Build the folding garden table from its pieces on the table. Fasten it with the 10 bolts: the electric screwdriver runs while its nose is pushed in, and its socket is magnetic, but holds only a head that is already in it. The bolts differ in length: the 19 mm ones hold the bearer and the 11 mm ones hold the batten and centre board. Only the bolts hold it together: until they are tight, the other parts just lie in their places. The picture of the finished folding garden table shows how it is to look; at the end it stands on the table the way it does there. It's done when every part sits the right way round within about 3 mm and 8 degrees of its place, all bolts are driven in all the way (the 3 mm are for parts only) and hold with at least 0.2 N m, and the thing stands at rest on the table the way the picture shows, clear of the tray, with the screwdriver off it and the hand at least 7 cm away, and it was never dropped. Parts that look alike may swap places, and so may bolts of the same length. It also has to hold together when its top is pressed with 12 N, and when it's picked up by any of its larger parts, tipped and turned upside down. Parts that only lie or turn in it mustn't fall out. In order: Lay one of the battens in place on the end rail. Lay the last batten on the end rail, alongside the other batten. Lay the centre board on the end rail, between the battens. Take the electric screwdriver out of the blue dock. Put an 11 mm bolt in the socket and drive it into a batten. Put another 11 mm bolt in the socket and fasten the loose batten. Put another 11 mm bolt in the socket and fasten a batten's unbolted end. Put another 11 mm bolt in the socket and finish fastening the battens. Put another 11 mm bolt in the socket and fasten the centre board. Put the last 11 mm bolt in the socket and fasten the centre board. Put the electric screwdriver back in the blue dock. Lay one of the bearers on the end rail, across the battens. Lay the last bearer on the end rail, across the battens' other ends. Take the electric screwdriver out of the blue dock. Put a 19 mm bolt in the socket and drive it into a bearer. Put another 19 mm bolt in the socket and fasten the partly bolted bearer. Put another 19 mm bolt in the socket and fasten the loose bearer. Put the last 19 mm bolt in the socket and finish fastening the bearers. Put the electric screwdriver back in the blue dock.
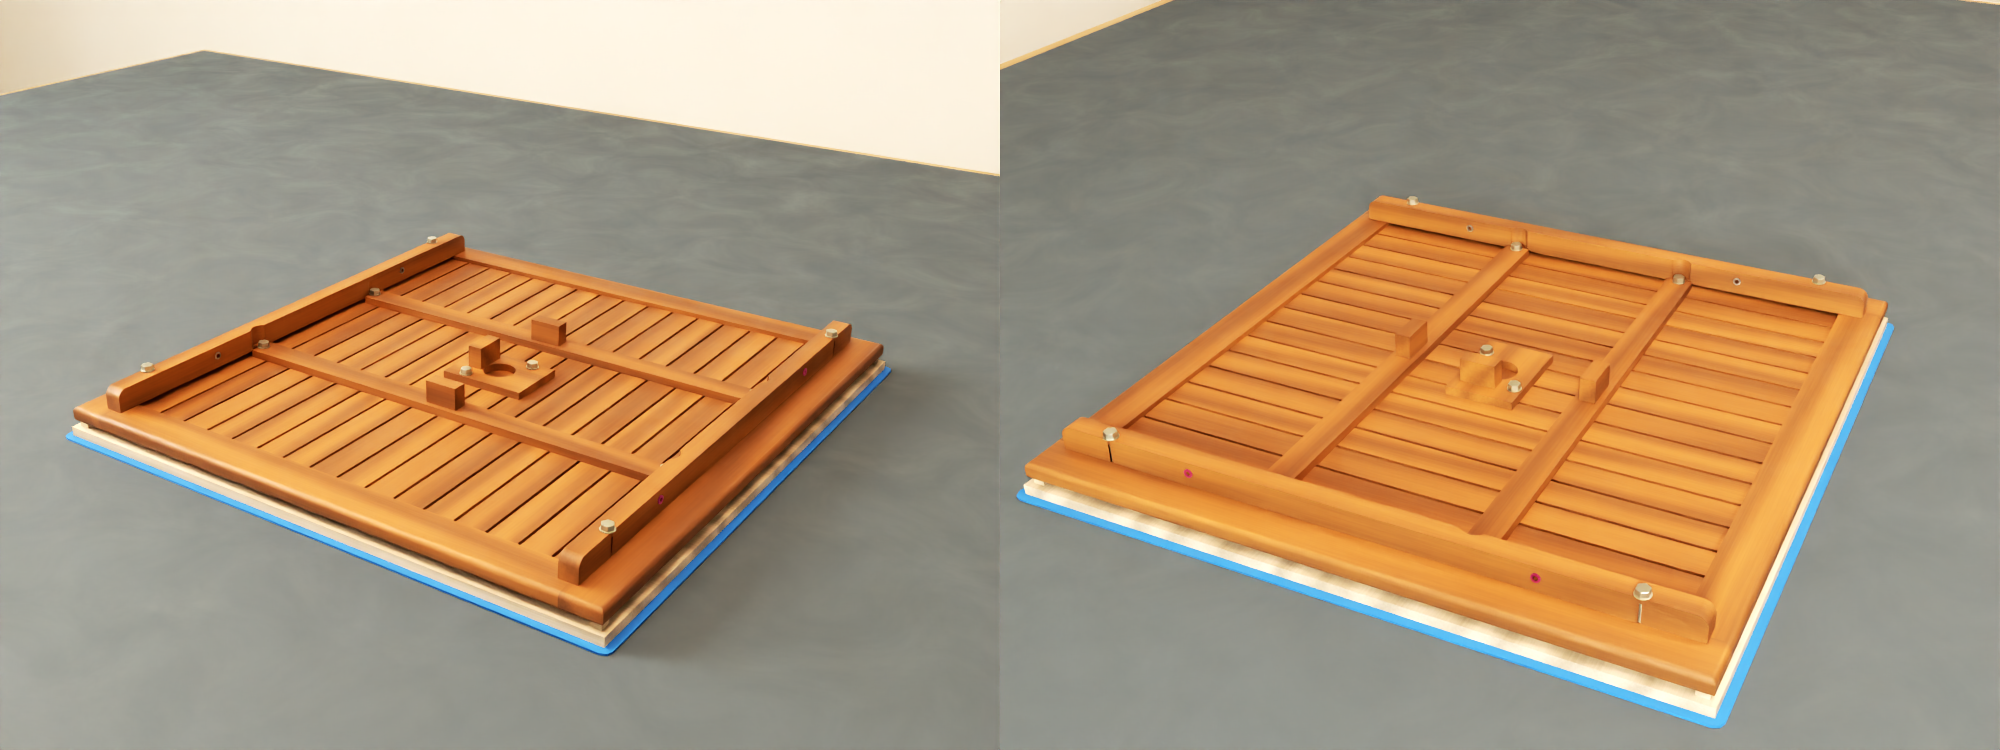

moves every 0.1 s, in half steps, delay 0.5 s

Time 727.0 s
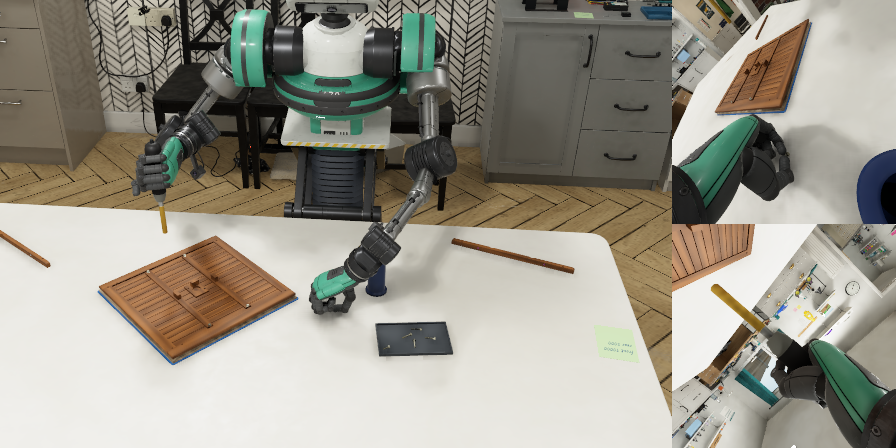C532 R392684586409504460540514410000t536565603i520537569m505535570r491530567l479528566e396713696 L496756569501600500599499485000t518462606i519446607m506456574r490460566l478461559e553699637

Rm500508487 Lt501497498m500500497l501500497
Lt500497499m500500497r500500497
Lm500500497r500500497l500500498
Lm500500497r500500497l500500498
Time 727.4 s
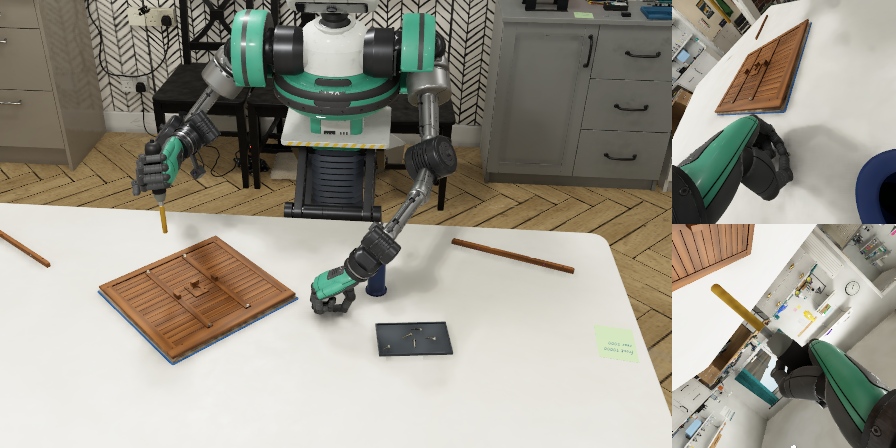C532 R392684586409504460540514410000t536565602i520537569m506535570r491530567l479528566e396713696 L496756569501600500599499485000t517461607i519447608m506456574r490460566l478461559e553699637

Ri499506487l499512482 Lm500500497r500500497l500500498
L502500501m500500497r500499498l500499498
Rt498505498
Rr498510484 L502496501t500498499m500499498r499499499l500499499
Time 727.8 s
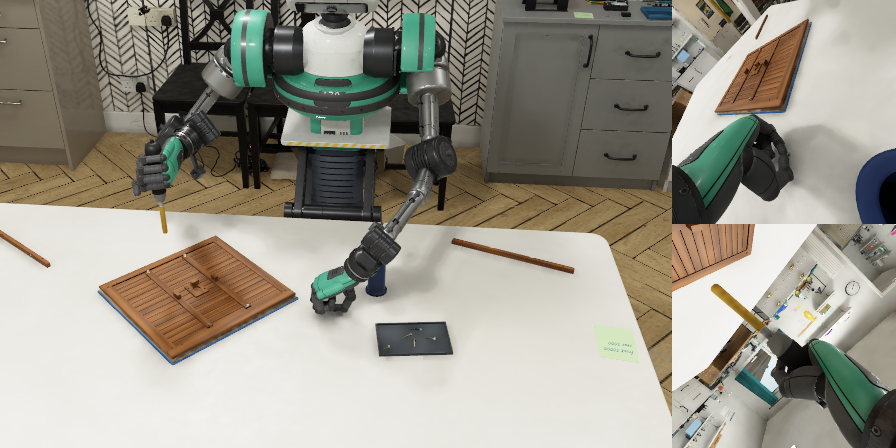C532 R392684586409504460540514410000t535566601i520537569m506535570r491530567l479528566e396713696 L496756569501600500599499485000t518461605i520448607m506456571r490460563l479461557e553699637

L500492500r499499499l500499499
L500486500
Ri500506486m500508487r499510484 L500482500r500499499
L500482500m500500499r500499499
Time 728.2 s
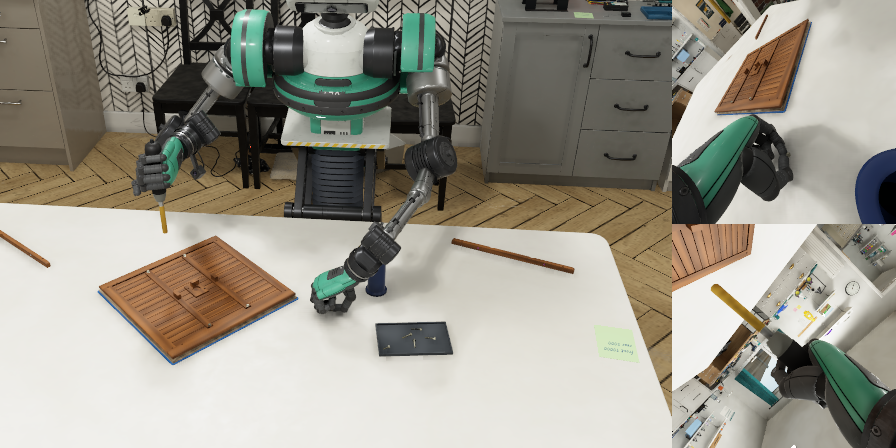C532 R392684586409504460540514410000t535566601i520537569m506535570r491530567l479528566e396713696 L496756569501600500599499485000t518461605i520448607m506456567r490460560l479461554e553699637

L500482500i500504497l500500499
L500482500r500499499
L502486501
L501492503i501504498
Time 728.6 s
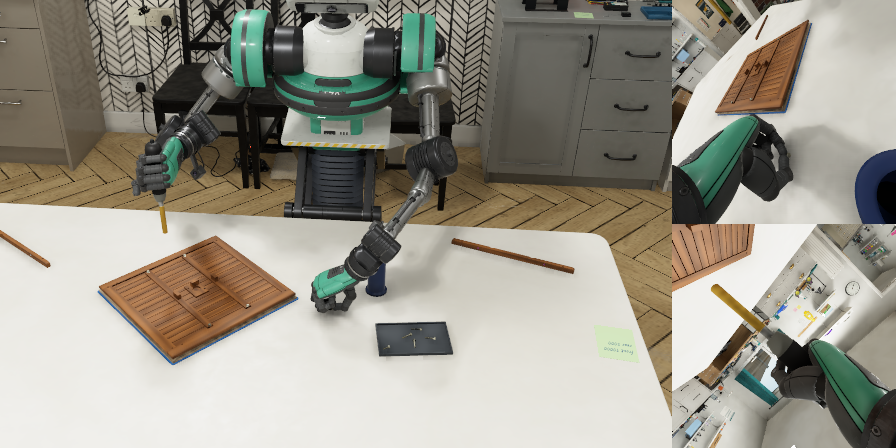C532 R392684586409504460540514410000t535565602i520537569m506535570r491530567l479528566e396713696 L496754569501600500599499485000t518461606i520448608m506455565r490458558l478459553e554699637

hold
hold
Rr500510484
Ri501506487
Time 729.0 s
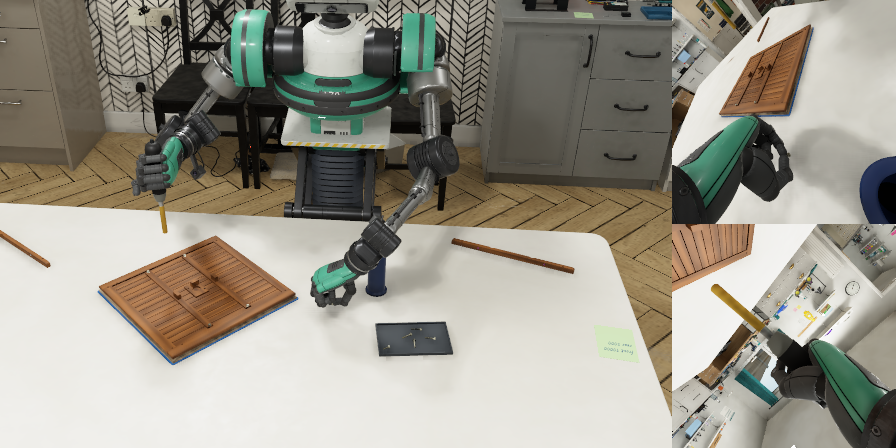C532 R392684586409504460540514410000t535565602i520537569m506535570r491530567l479528566e396713696 L496751569501600500599499485000t518461606i519448607m506455564r490458557l478459552e554698636

Lt501497499
Rt499505496
hold
hold
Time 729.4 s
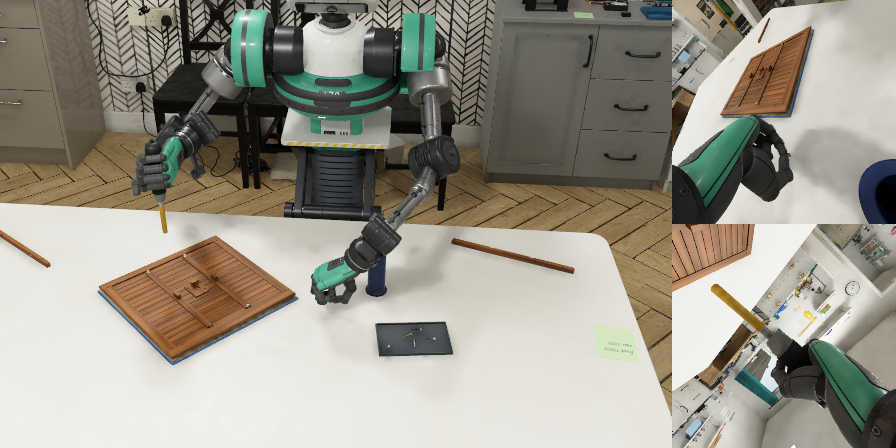C532 R392684586409504460540514410000t535565602i520537569m506535570r491530567l479528566e396713696 L496750569501600500599499485000t518461606i520449608m506455564r490457557l478459552e555698636

Rt498505497
Rr499510484
hold
Ri500506487m499508487
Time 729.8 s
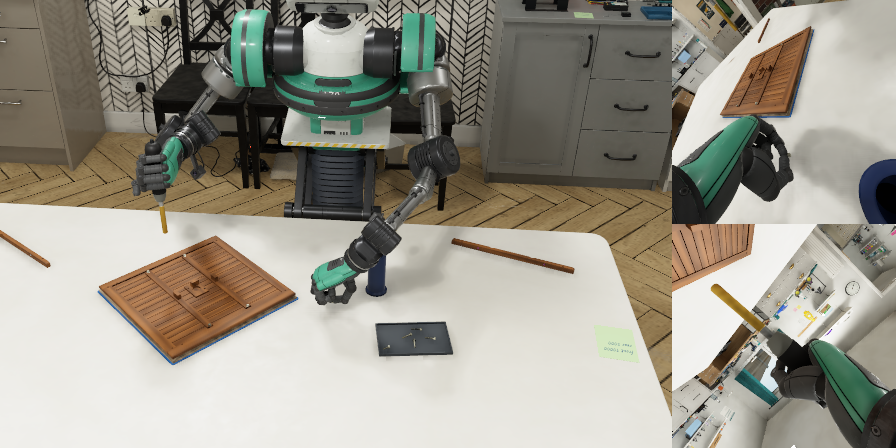C532 R392684586409504460540514410000t536565602i520537569m506535570r491530567l479528566e396713696 L496750569501600500599499485000t518461606i520449608m506455564r490457557l478459552e555698636

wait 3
Rm500508487 Li500504497
hold
R502498501t498504498 L500498500
R507498500498502499500 L500492500i501504497
R514500500495504497500 L500486500502500501500
R526502500491506496500 L502482501503498499500
R535502501486508496500 L502480501504496500500
R544502502482510495500 L501476503507494500500
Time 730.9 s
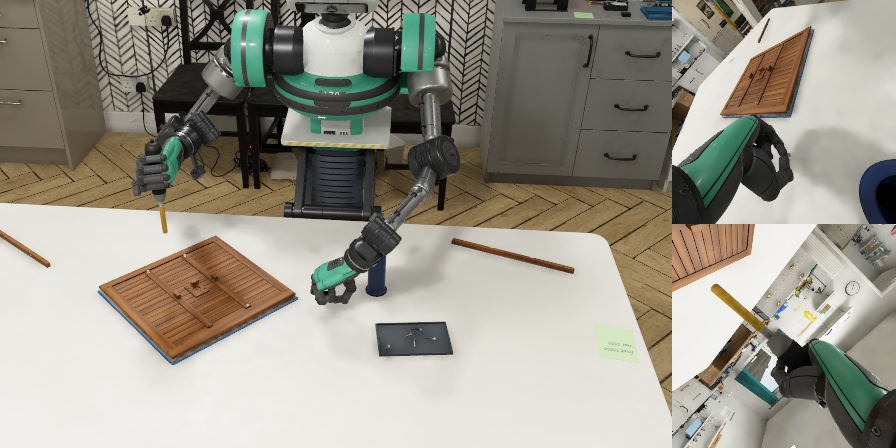C532 R392684586409504460540514410000t536566601i520537569m505535570r491530567l479528566e396713696 L496750569501600500599499485000t518461606i519449608m506455564r490457557l478459552e555698636

R550502504477510495500 L501474503509490501500
R556502505474506495500 L501476503512488500500
R559500508474504495500m501508487 L503480502513488501500
R560498510474502495500 L503482502513488501500
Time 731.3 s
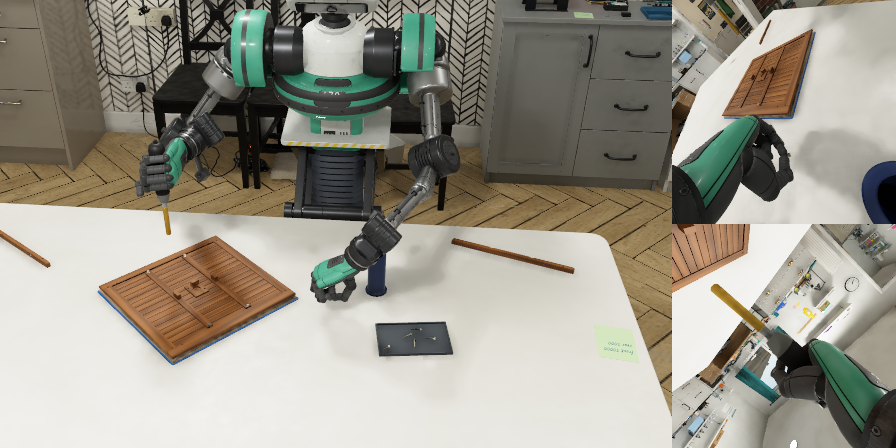C532 R394684586408504462538510408000t536565602i520537569m505535570r491530567l479528566e399715695 L496748569501600501599499485000t518461606i519449608m506455564r490457557l478459552e555698636

R559498512476500496500l499513482 L502482504514486500500
R559500512475496498500 L502482504514486500500
R559500512475494498500i499506487m500508487 L502482504516486501500t500497500
R557500515475494498500 L502482504513488501500
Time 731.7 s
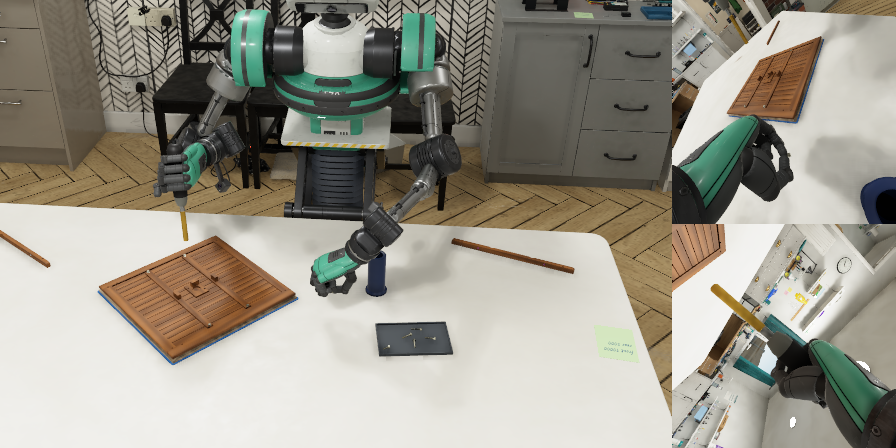C532 R402685587406501467533497406000t536565602i520537569m505535570r491530567l479528566e408720693 L496744570501600506600500490000t518461606i519449608m506455564r490457557l478459552e555697635

R556500517476492496500 L504484505513488501500t500498500
R556502517476492496500 L504484505513488501500
R554502516476490496500r498510484 L503484507514486500500m500500501r500501500
R554502516476490496500 L501480506514486500500l501500501
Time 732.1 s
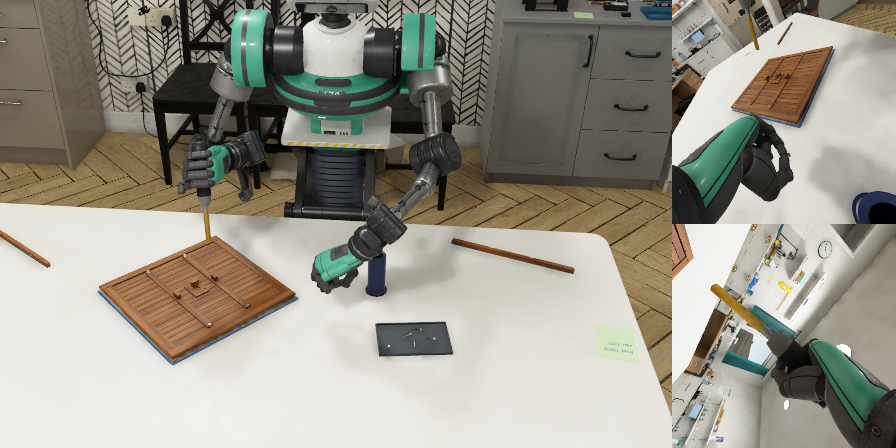C532 R414685589406498467533480408000t536565602i520537569m506535570r491530567l479529566e415724694 L497740570499599515600501499000t518461606i519449608m506455564r490457557l478459552e555696635

R553504518476488496500 L503480507513488501500r500500501
R554504520476488496500i500506486 L503482507513488501500
R551506524478488498500m500508487 L505482508513488501500
R551504524478486498500l498512482e494498501 L504482505514486500500
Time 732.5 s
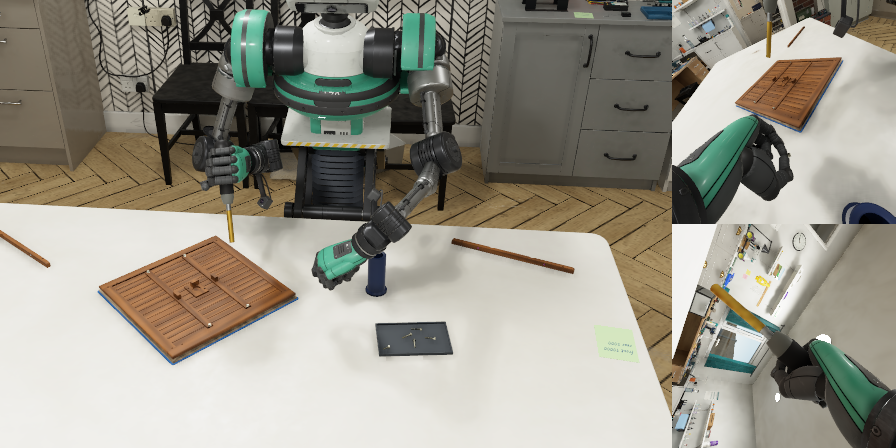C532 R427685592408493462538462416000t535565602i520537569m506535570r491530567l479529566e419726697 L497737572496596526600502509000t518461606i519448608m506455564r490457557l478459552e556695634

R551502524479486496500r499510485 L504480505514486500500
R551502521479486496500 L502480504514486500500
R552502522479484496500 L503480507513488501500
R550502525479484496500 L503480509513488501500
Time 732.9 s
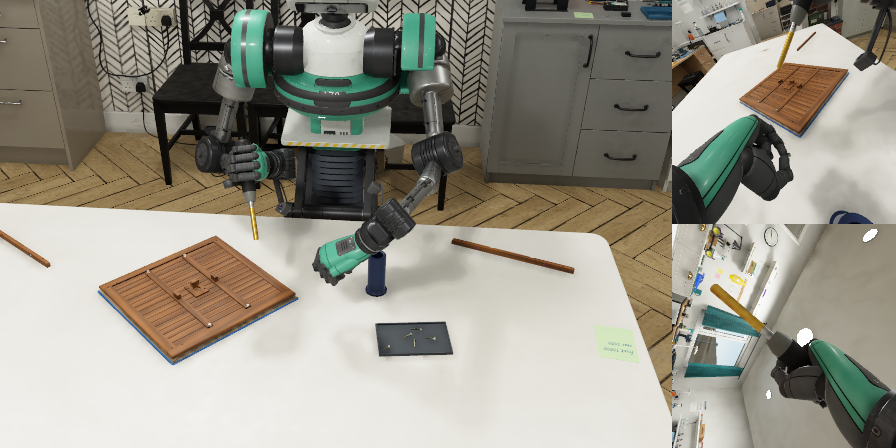C532 R438686595411488457543447427000t535565602i520537569m506535570r491530567l479529566e420727698 L497733573493594535598501519000t518461606i519448608m507455564r490457558l479459552e556695634

R550502530479482496500 L502478511513488501500
R548504533481482497500r500510484 L504476512514486500500
R544504531482484495500i501506487 L504474512514488500500
R540506523484486495500 L506472516513488501500
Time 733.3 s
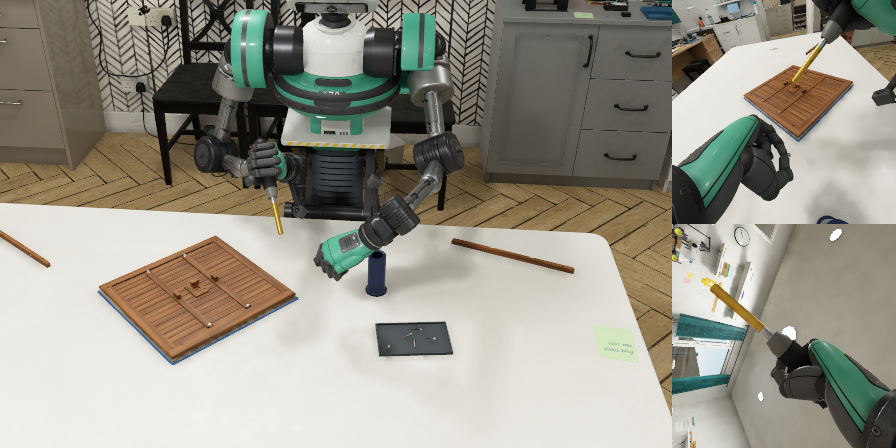C532 R449687600415482450549436440000t535565602i520537569m505535570r491530567l479528566e420727699 L498729574489590543596499528000t518461606i519448608m507455564r490457558l479459553e557695634

R536508514488488497500 L505470518513490501500
R531510501491492499500l500513482 L505472518511492502500
R524512489494496498500l499513482 L505474515507494500500e517502504
R516512482 L504482512504496500500
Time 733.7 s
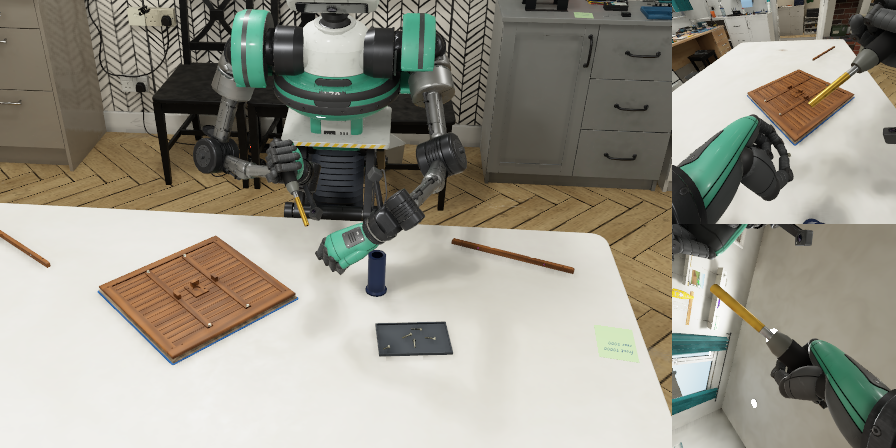C532 R458687604421477444553428455000t535565602i520537569m505535570r491530567l479528566e420726699 L498725576485586549594497535000t518461606i519448608m507455564r490457558l479459553e559696635

R512510482 L505488508
R507506485 L501494506502498501500
R503504492i500506487
Rt498505497
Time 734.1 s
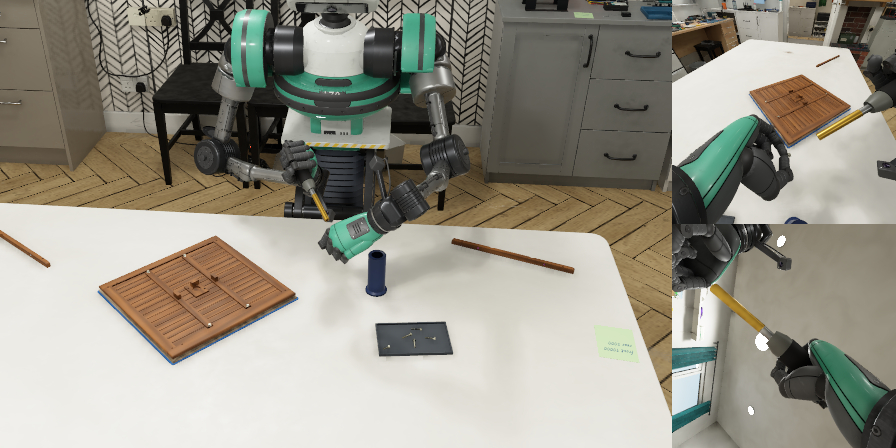C532 R467689608426472439556423469000t536565602i520537569m506535570r491530567l479528566e421727697 L499719580479581556590494542000t518461606i519448608m507455564r490457558l479459553e561698637

Rl498512482 L500500500
R500498500
Rr499510485
hold
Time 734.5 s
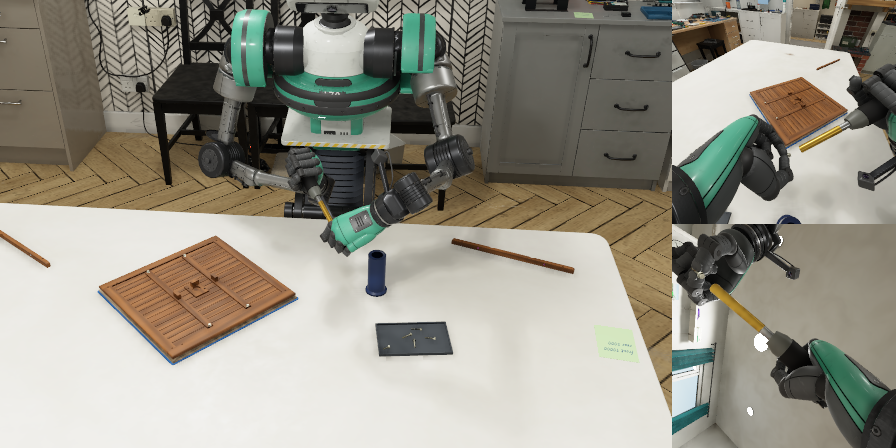C532 R470691605426471439556422470000t536565602i520537569m506535570r491530567l479529566e424727694 L500716582478579557589493544000t518461606i519448608m507455565r490457558l479459553e564699637

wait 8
Rl499513482
hold
hold
hold
hold
Rr498510484
hold
hold
hold
Rr499510484
Rt499505497
hold
hold
hold
hold
Rl498512482
hold
Rt498505497
Rr500510484
hold
hold
R500496500499498502500
R503494499498496506500
R506492499495494511500l499513482
R508490498491490518500
R509488497486486525500r499510484
R509488497485484526500
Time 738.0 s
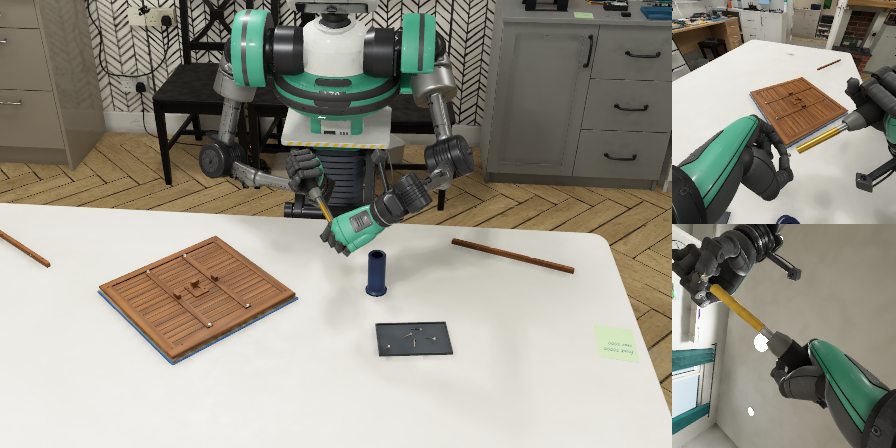C532 R470692604426471439556422470000t536565602i520537569m505535570r491530567l479528566e424727694 L500716582478579557589493545000t518461606i519448608m507455565r490457558l479459553e564699637

R511486498485484526500
R512486500485484526500
R509488501488486523500m499508487
R506492499491490518500
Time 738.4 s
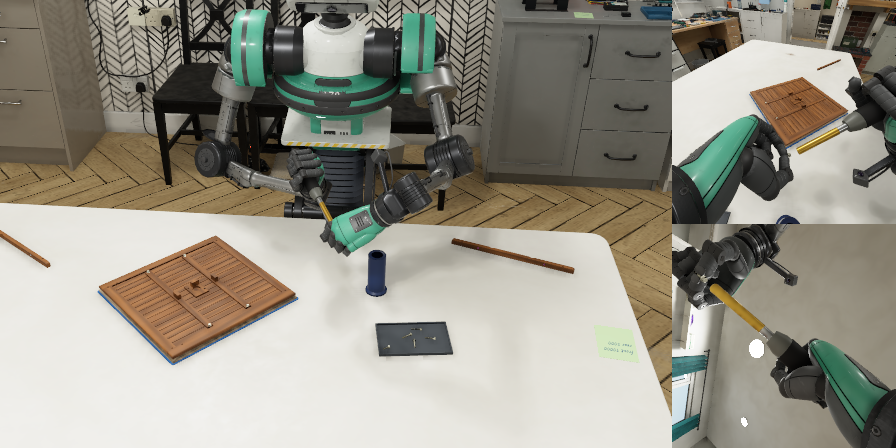C532 R471690604430465437561425474000t536565602i520537569m506535570r491530567l479528566e421726692 L500716582478579557589493545000t518461606i519448608m507455564r490457558l479459553e564699637

Ri499506487
R503496499498498503500m500508487
R502498501
hold
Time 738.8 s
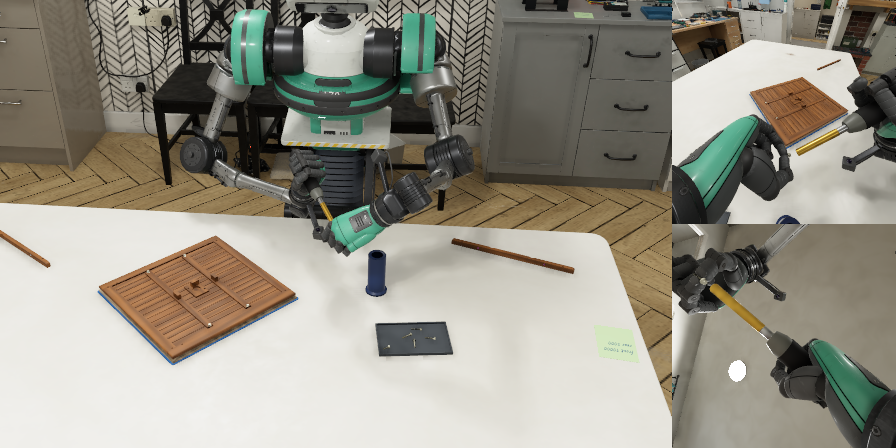C532 R475687604448445435578438490000t536565602i520537569m506535570r491530567l479529566e412721689 L500716582478579557589493545000t518461606i519448608m507455564r490457558l479459553e564699637

Ri500506487 L500498500
hold
hold
Rl498512482
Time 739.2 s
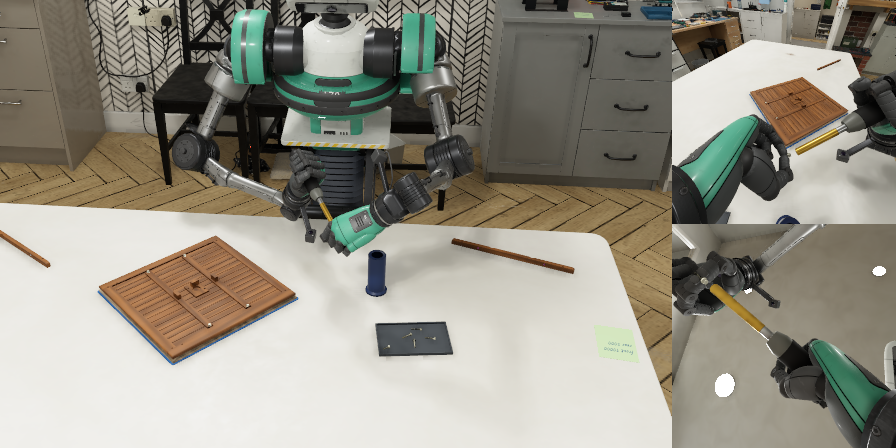C532 R476686603456438436583444497000t536565602i520537569m505535570r491530567l479529566e409719687 L500716582478579557589493545000t518461606i519448608m507455564r490457558l479459553e564699637

hold
hold
hold
Rm501508487
hold
hold
Ri501506487
Rt498506497
Rm500508487
Rl499513482
hold
hold
Ri500506487
Rt498506496r498510484
hold
hold
hold
Rr499510484
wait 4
Rl498512482
hold
hold
hold
R500498500500500500500
R502496497498496506500
R506496494495492511500
R507496493494492513500r500510484
R509498494493494510500
R506498494496496507500
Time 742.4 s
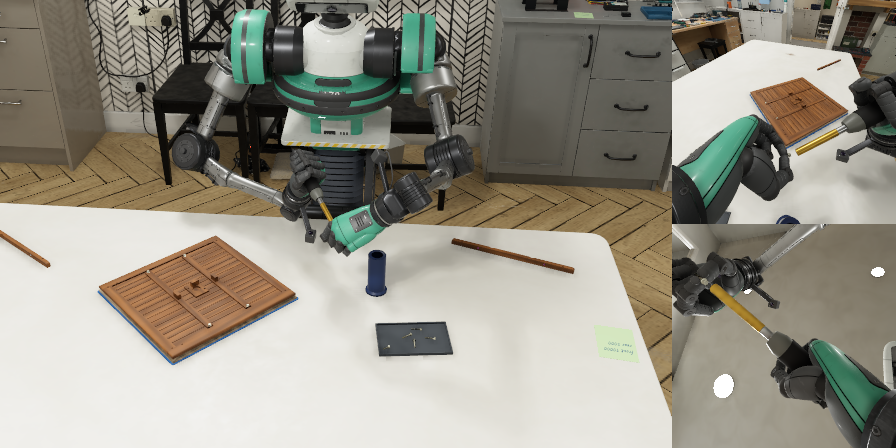C532 R476686603456437436583444497000t535565602i520537569m506535570r491530567l479528565e409719687 L500716582478579557589493545000t518461606i519448608m507455564r490457558l479459553e564699637

R503500495m499508487l499513482
hold
R501498498
R501498498m500508487
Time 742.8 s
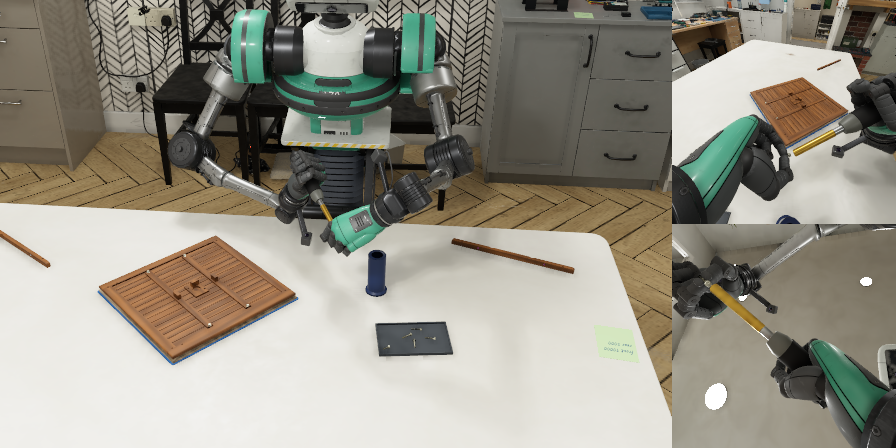C532 R477686602463432436587451503000t535565602i520537569m506535570r491530567l479528566e407717685 L500716582478579557589493545000t518461606i519448608m507455564r490457558l479459553e564699637

Rr499510484
R497500498504504493500
R494502498509508487500
R493504500512510482500
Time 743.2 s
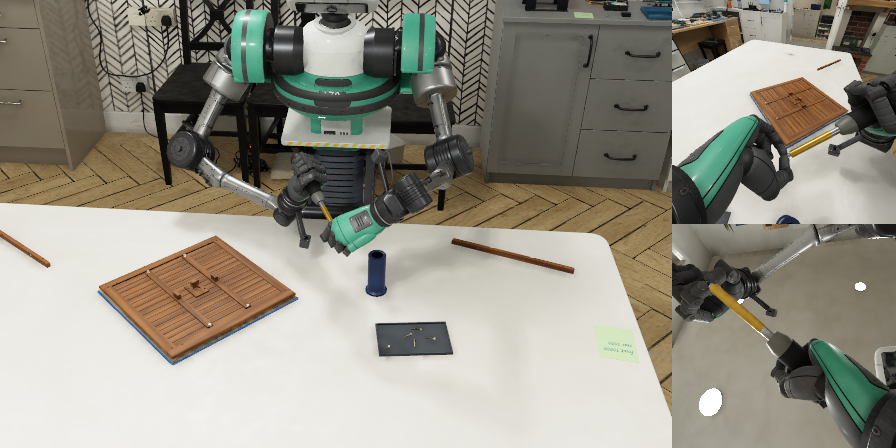C532 R478686602466430437588453505000t535565602i520537569m505535570r491530567l479529566e406716684 L500716582478579557589493545000t518461606i519448608m507455564r490457558l479459553e564699637

R493506500510510480500
R493506500510512480500
R493506500509510482500
R496502502508506488500
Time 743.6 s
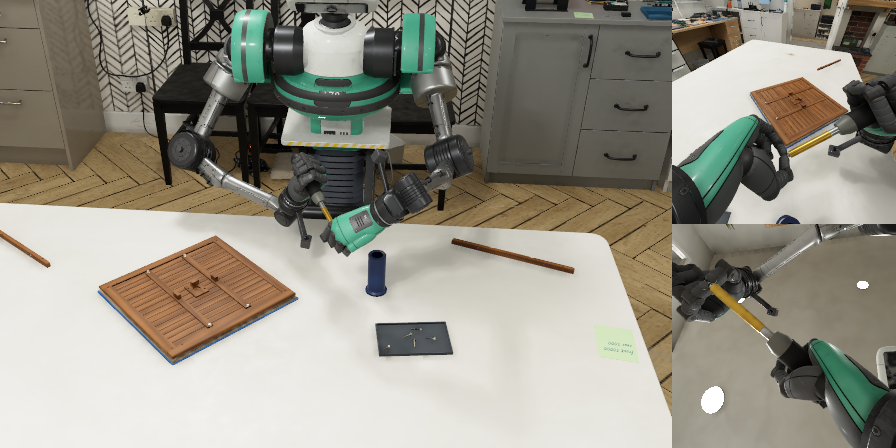C532 R478686601463432437587450502000t535565602i520537569m505535570r491530567l479529566e407717684 L500716582478579557589493545000t518461606i519448608m507455565r490457558l479459553e564699637

Lt500498499i501505496r500500499
Ll500500499
Rl498512482 Lm500500499
Rm501508487
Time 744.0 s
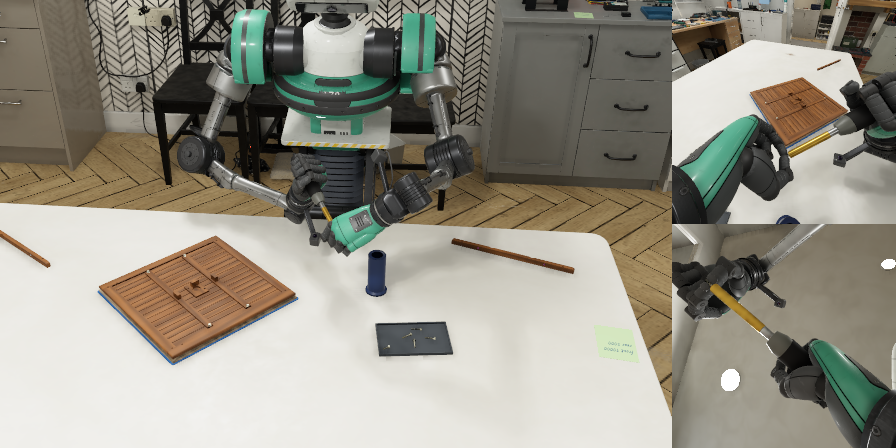C532 R476688601450442435579440492000t535565602i520537569m505535570r491530567l479529566e412720686 L500716582478579557589493545000t518461606i519448608m507455565r490457558l479459553e564699637

Rt499505496 Lr500500499
hold
Rr498510484
hold
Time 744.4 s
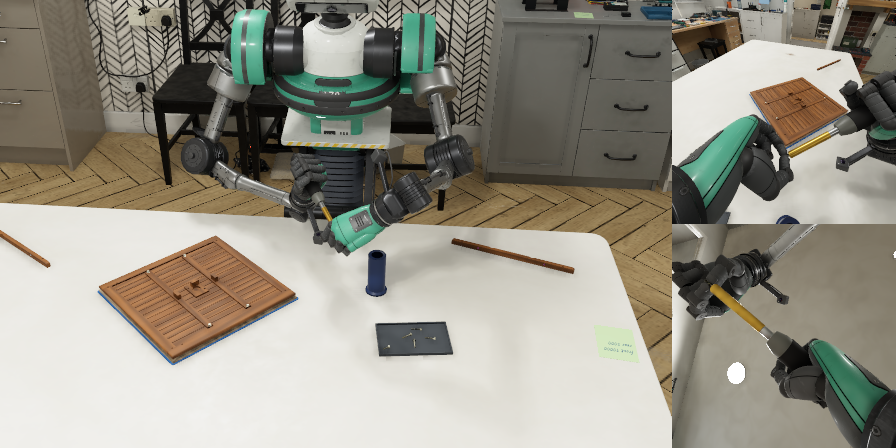C532 R475689601447445435577437490000t535565602i520537569m505535570r491530567l479529566e414722687 L500716582478579557589493545000t518461606i519448608m507455565r490457558l479459552e564699637

Rm500508487
hold
hold
Rl499513482
Rr499510484
hold
Rt498504498
hold
hold
hold
hold
hold
Lt499498499
hold
hold
Rr500510484
hold
Rm499508487
Rt498504498
hold
hold
Rm500508487r499510484
hold
hold
hold
Rl498512483
hold
hold
hold
hold
Rm501508487
Rl499512482
Rr498510484
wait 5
Rm500508487r499510484
hold
hold
hold
Li501504497
Lt500499500i500502499
Lt500501500i500499500
hold
Lt500502500i500498500
Lt500503500i499497500m500500501r500500501
Lt500506500i499492500m500501505r500501504l500500503
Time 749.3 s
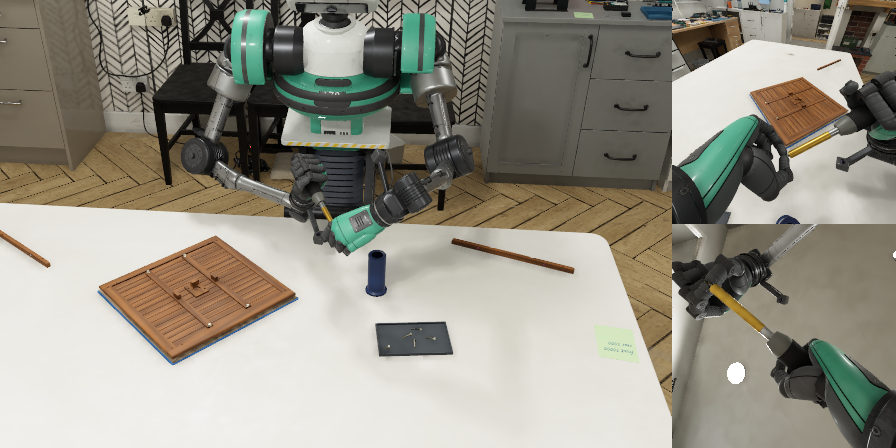C532 R475689601447445435577437490000t535565602i520537569m506535570r491530567l479529566e414722687 L500716582478579557589493545000t517461606i519449608m507455564r490458557l478459551e564699637

Rr500510484 Lt500504500m500500505l500501503
Li499495500m500500505r500503504l501503504
Lm500499504r500502504l501501504
Rm499508487l498512481 Lm500500502l500500504
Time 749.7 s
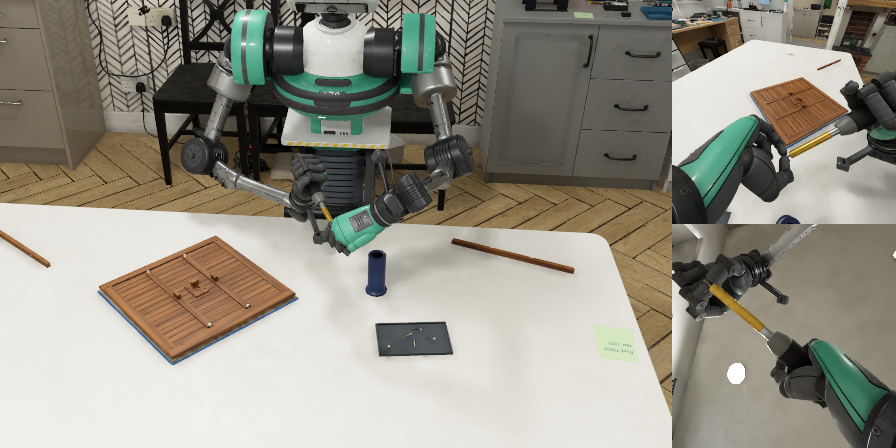C532 R475689601447445435577437490000t535565602i520537569m506535570r491530567l479529566e414722687 L500716582478579557589493545000t517462606i519447608m507455564r490458557l478459551e564699637

Rl499512481 Lm500500502r500500502
Lm500500502r500500502l500500502
R499496502 L500500500
R497494505r499510484 L501502498m500500502
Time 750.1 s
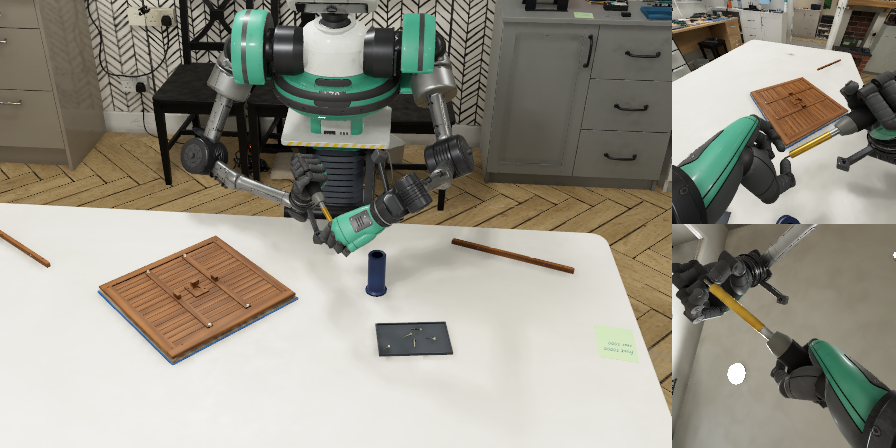C532 R475689601447445435577437490000t535565602i520537569m506535570r491530567l479529566e414722687 L500716582478579557589493545005t517467606i518439608m507456569r490460561l479461555e564699637

R490490515l498512481 L503502495r500499501
R486484525501502498500m500508487 L505502492498498499500t500499500i500501500
R481480519506506499500 L508500488494494498500t500498499i500502499r500499500
R479480503509510501500 L513500484489488495500t501496498i501504498m500500497r500500497l500500497
R480484475515516503500l499512482 L516500479483480494500i501504498l501500497
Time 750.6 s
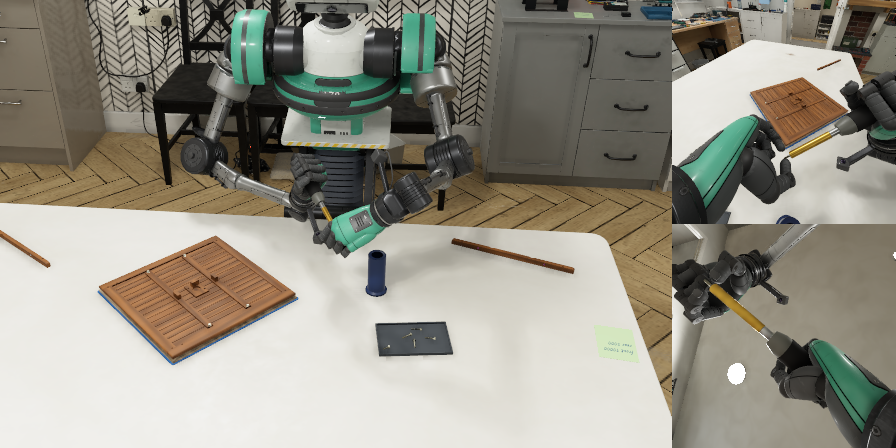C532 R475689601447445435577437490000t535565602i520537569m505535570r491530567l479529565e414722687 L500716582478579557589493545005t517467606i518439608m507456572r490461565l479461559e564699637

R484488451522522502500 L519500474479474491500t500497499m500500497r500500497
R485488435527526503500m501508488 L520500473478470490500t499502502i499498502m499501503r500500502l500500502
R484488433529526502500 L520502473478470490500r500500502l500500502
R481490433529524502500 L519504474478470493500m500500502
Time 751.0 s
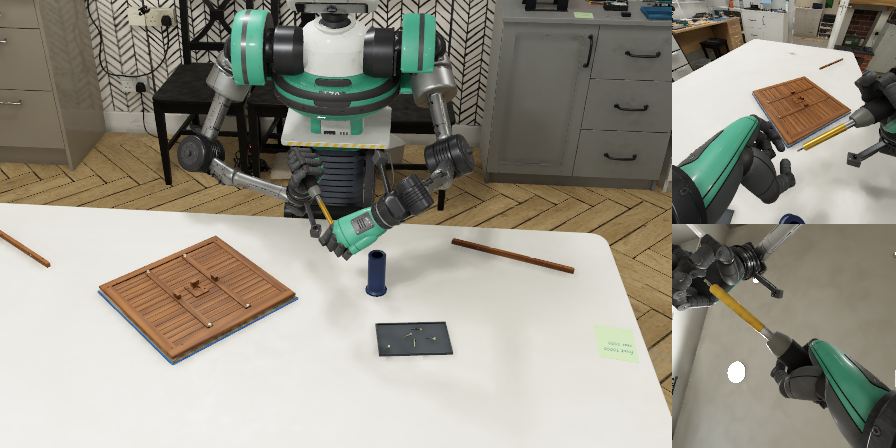C532 R473686604446446435577437488000t535565602i520537569m505535570r491530567l479528565e411721690 L501717580477580555588493546004t517467606i518440608m507456574r490460566l479461559e564698637

R479494434531522503500 L517504473478468493500m500500501r500500501l500500501
R477496433531520503500 L518506471481468492500
R474494433534520503500 L518506471481468492500m500500501
R469496437534518503500 L520508470483468494500
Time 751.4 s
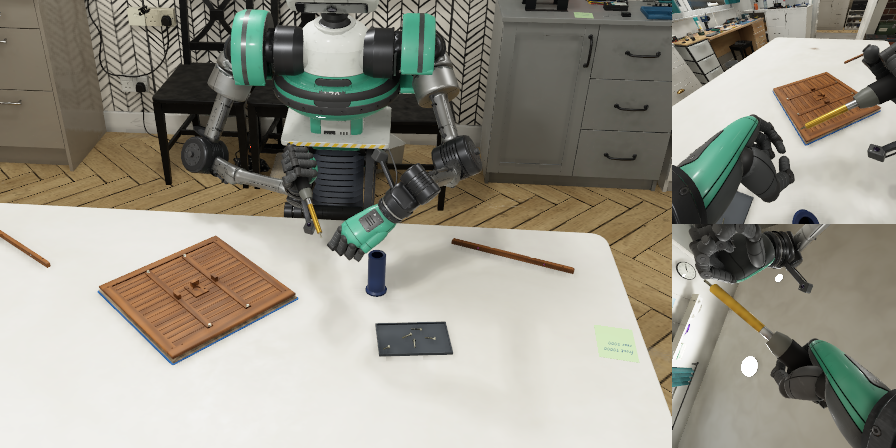C532 R469684596438453437575442469000t535565602i520537569m505535570r491530567l479529565e415723690 L504717574474588540579495561000t518463605i519443606m506456571r490460563l479461557e569701640

R464498441536516504500r498510484e526494471 L520510470483468494500
R458500447536514504500e501486462 L518514469485466493500
R451502451537512502500m500508487 L518516469487466491500
R442510458537510502500t499505497 L518520469489466491500
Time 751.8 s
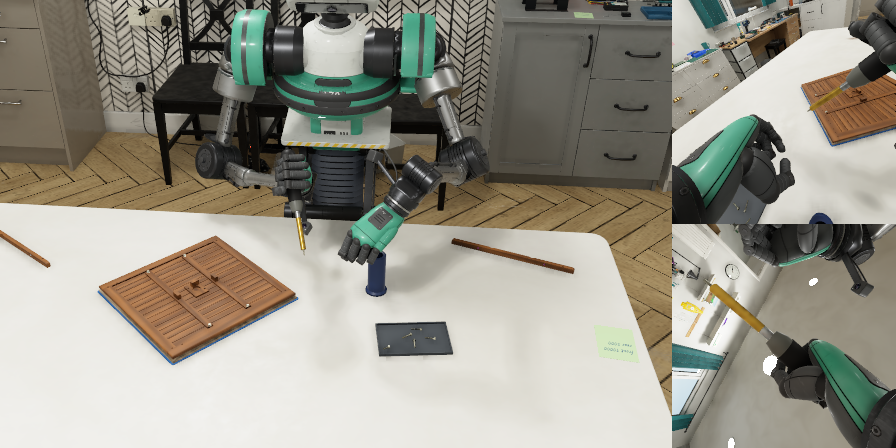C532 R464683583429464440570453446000t535565602i520537569m506535570r491530567l479529565e424725687 L508718568472594521564501577002t517466607i518440608m506457574r490460565l479461559e574704644

R434514467538506501500 L518520469491466492500
R423518479537504502500 L518524469494464491500
R414524492535500501500r499510485 L517526466494464491500
R407530504531496501500 L516526465495464490500
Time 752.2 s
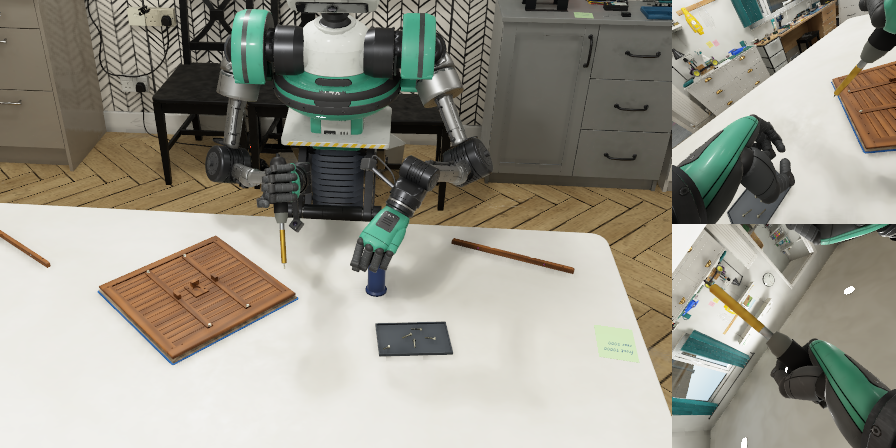C532 R457683571422475442563470429000t535565602i520537569m506535570r491530567l479529565e429724681 L512721561474596504545508589002t517466607i518440608m506457574r490460566l479461559e576706647

R402536515529494500500 L518528464499462487500
R401536524524492499500 L518530464501462487500
R401534531520490499500 L519534463501464487500
R407532533516488498500t498505497 L517536463501466487500
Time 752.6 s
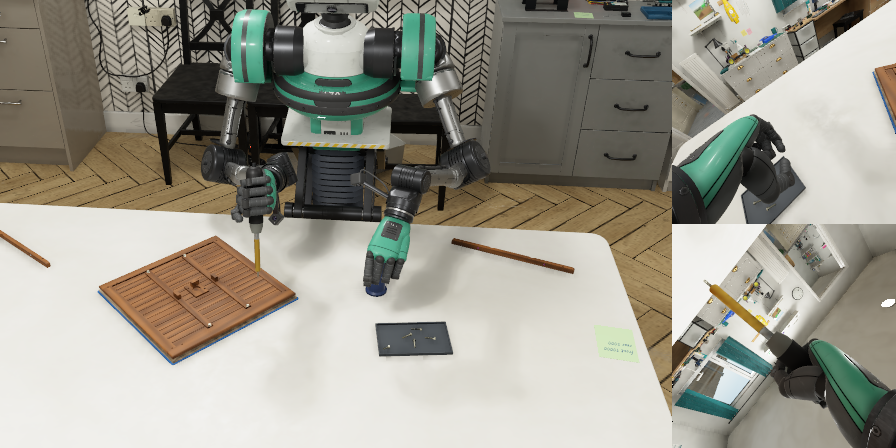C532 R446686564420486442559487421000t536565602i520537569m506535570r491530567l479529565e426722678 L515725554479598494526511596002t517466607i518440608m506457574r490460566l479461559e575708648

R414534530513488499500 L516534465501470487500
R435538523508492498500r500510485 L512538474502476489500
R457540515506494499500 L509542482503484492500
R480536509 L507538490500490496500
